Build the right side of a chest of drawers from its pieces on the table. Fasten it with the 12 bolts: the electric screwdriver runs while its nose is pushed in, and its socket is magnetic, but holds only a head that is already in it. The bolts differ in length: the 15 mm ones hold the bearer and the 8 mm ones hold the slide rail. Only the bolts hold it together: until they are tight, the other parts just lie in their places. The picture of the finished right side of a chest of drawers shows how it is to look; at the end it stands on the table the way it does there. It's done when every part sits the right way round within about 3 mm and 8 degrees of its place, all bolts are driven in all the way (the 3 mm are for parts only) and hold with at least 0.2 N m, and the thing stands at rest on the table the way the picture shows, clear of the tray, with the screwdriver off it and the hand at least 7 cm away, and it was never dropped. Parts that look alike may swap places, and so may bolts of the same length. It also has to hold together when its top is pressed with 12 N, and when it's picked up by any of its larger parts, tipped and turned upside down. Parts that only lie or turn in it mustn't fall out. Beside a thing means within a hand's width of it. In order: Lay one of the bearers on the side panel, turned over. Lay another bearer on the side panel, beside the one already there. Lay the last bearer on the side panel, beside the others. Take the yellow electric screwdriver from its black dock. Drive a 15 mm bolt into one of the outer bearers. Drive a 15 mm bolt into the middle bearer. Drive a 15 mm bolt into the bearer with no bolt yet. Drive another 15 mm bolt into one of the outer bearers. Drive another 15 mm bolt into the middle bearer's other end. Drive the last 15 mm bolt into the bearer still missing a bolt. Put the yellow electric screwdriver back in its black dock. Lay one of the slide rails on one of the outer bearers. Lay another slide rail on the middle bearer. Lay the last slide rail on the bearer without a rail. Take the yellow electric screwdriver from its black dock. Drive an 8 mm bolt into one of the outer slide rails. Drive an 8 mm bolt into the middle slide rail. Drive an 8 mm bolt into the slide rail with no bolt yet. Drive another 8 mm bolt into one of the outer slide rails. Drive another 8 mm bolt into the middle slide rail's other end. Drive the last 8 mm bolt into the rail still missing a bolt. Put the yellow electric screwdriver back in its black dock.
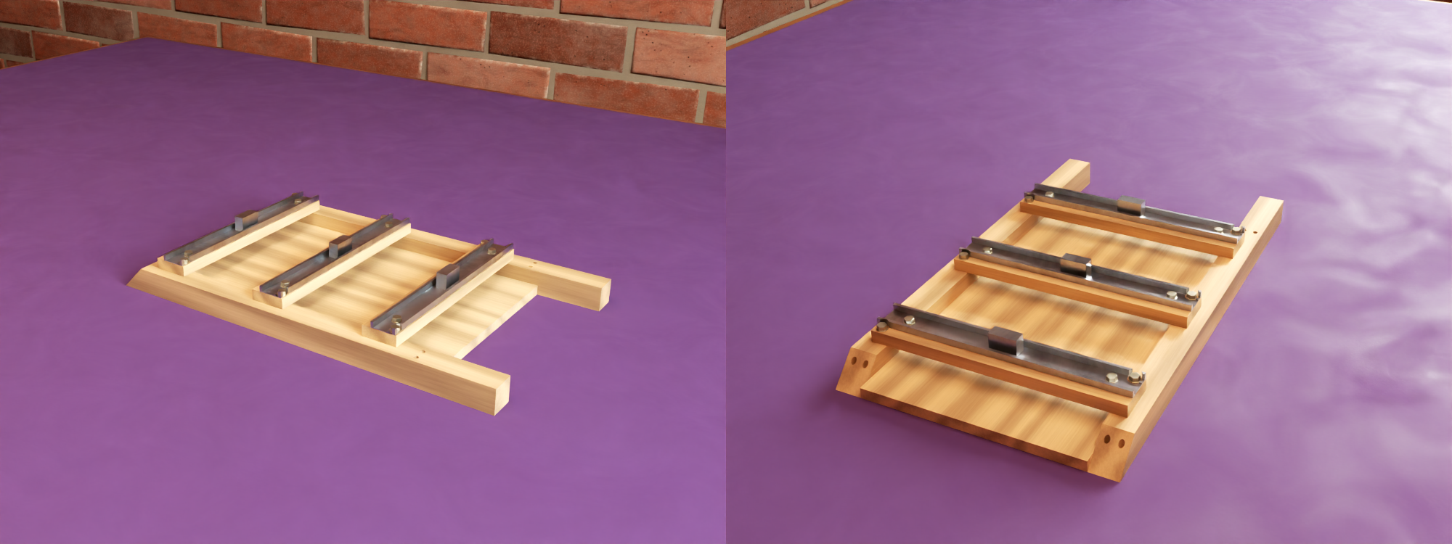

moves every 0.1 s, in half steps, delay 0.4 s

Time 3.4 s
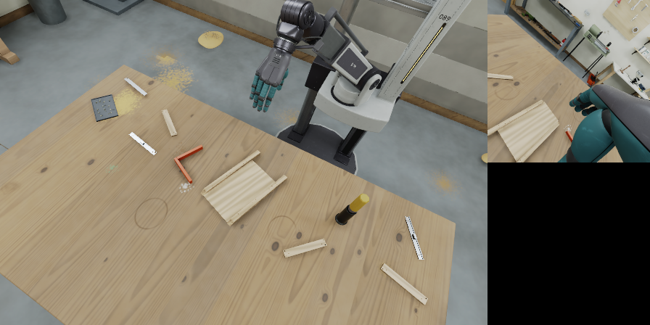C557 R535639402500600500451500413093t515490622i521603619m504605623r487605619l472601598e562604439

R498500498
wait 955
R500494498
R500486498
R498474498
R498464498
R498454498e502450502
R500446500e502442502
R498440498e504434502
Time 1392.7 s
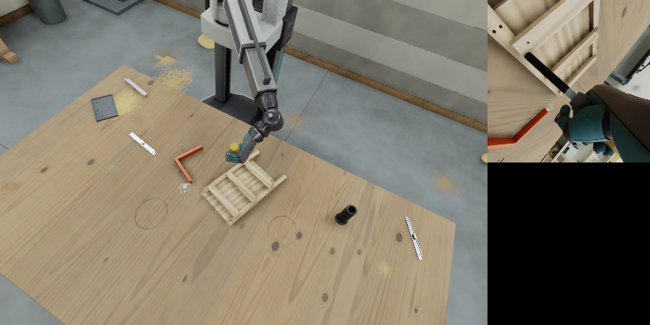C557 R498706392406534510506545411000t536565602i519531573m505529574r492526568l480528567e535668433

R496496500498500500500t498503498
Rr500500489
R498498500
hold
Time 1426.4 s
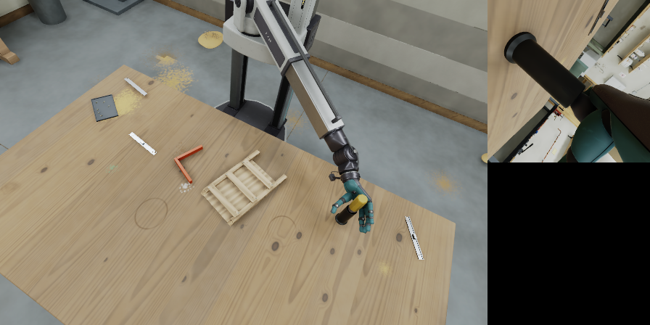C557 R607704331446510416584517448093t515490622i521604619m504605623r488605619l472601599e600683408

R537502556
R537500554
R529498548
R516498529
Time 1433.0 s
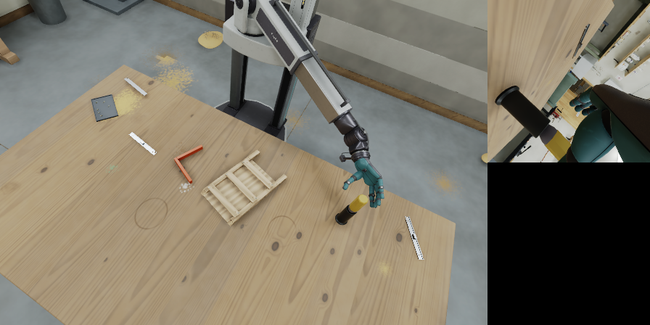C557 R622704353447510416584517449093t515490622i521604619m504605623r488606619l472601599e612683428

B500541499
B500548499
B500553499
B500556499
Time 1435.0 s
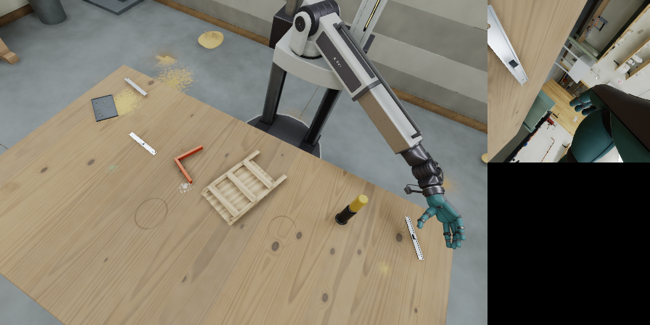C557 R679704319446510416584517448093t515490622i521604619m504605623r488606619l472601599e670683394

hold
hold
hold
hold
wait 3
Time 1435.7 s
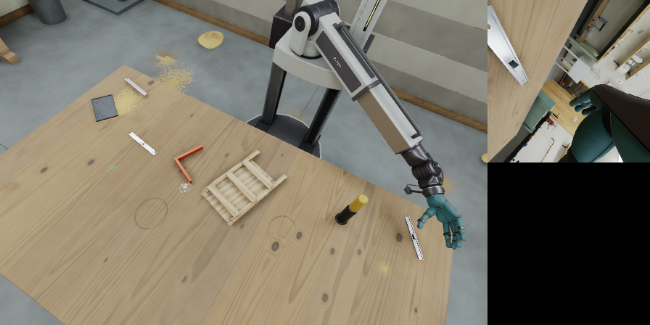C557 R680704319446510416584517448093t515490622i521604619m504605623r488606619l472601599e670683394

Rm500498500
Ri498500500m500485501r500491503l500499501
Ri496500500m500461494r500465501l501483506
Ri495500500m501442477r502438483l505453502
Rm502448466r503441465l508439482
Rm502470470r506462460l509451470
Rl507476474
Rm501497493r500496492l503493484
Rr500499497l502498493
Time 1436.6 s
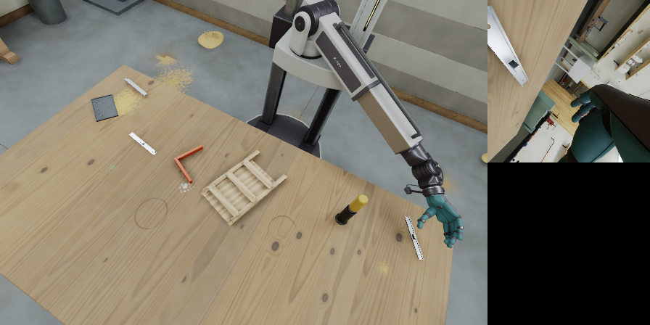C557 R680704319446510416584517448075t515490622i517604619m505556611r485556614l472570605e670683394

Rr500499497
Rr500499496l501499497
hold
hold
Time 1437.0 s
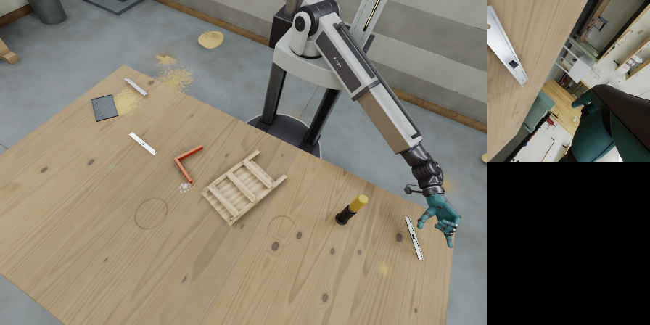C557 R680704319446510416584517448065t515490622i516604619m506537587r491532582l480533574e670683394

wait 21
R498500500502504494500t500503500i500498501
R500502502509514479500t500506500i500494502
R502504502514522465500t500509500i499492502
R502504504517528455500t500511500i499490503
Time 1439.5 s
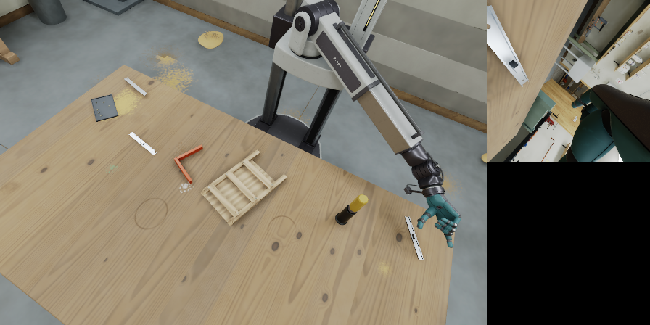C557 R680704319446510416584517448065t515490622i516604619m507536587r491531579l482532570e670683394

R500506506521532449500t500511500i500490502
R500508506523534447500t500511500i500492502
R500508504523536445500t500510500i500492501
R498510504523536445500t500508500i500491501
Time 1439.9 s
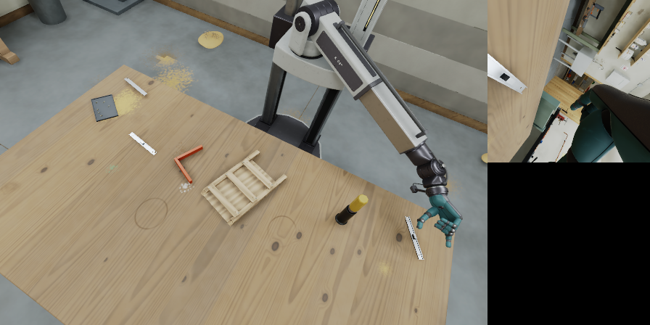C557 R680706320439529426578503437052t515499622i515595621m507536587r491531579l482532570e674679392

R496514504523536445500t500506500i500490501
R494516504523536445500t500505500i500489500
R494518504523536445500t500505500i500490500
R494518504523534445500t500505500
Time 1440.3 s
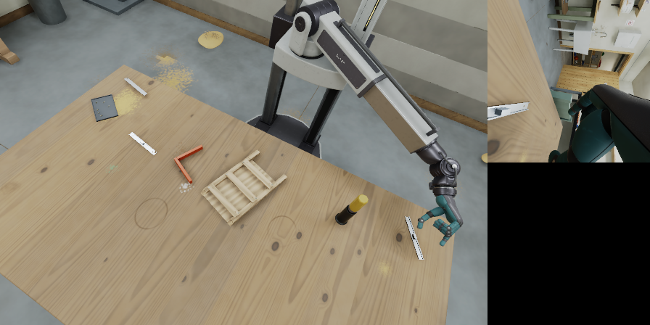C557 R680709322442564449557488419034t515511622i515585623m507536587r491531579l482532570e677672388

R496520506523534447500t500506500
R492522504521532449500t500498500i500496500r500500499
R492522504519530453500t501512497i502483497m500499498r500499497l501500498
R492520504518526459500t503529490i505468490m500498496r500499496l502499496
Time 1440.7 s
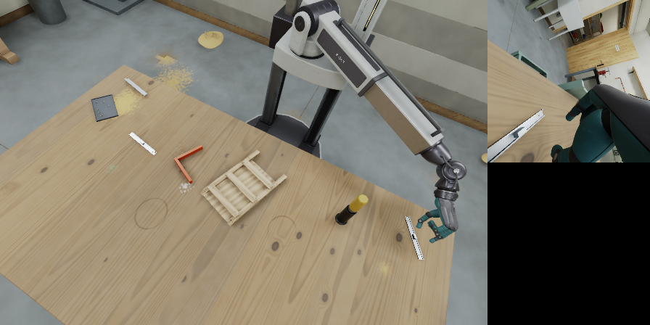C557 R681714324464590475529485405022t515518622i515572623m507536587r491531579l482532570e674667382

R492516502512520469500t503532488i505469488m500498496r500499496
R496508502507510484500t499494503i498516503m500501502r500501501l500501502
Rt498486505l500501502
hold
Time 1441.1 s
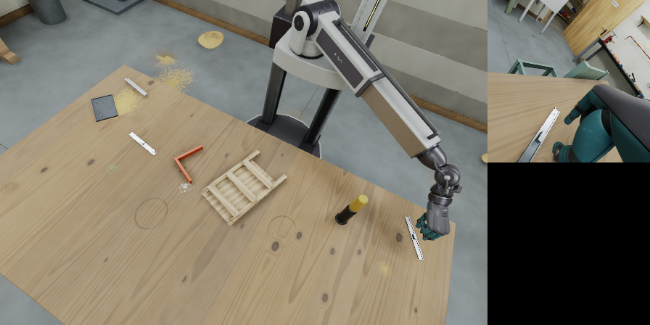C557 R681719326493600493503494400000t516530620i517555620m507535585r491531577l482532568e667666378

R496498498l500501502
hold
hold
Rl500500501
